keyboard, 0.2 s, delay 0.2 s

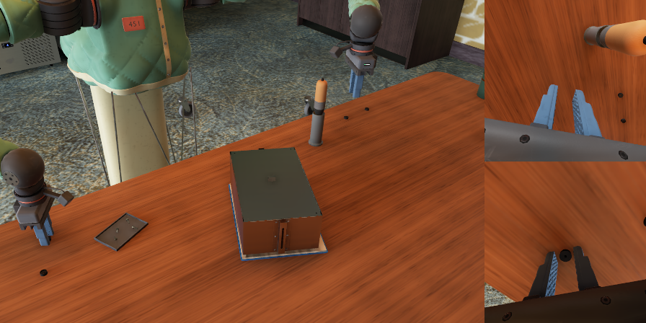R -483 776 804, 0 100 1, 7 1 -100, 24. L 338 580 1217, 0 100 0, -12 0 99, 22. Camera 791, 0 57 82, 100 0 0

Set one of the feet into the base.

R> x6
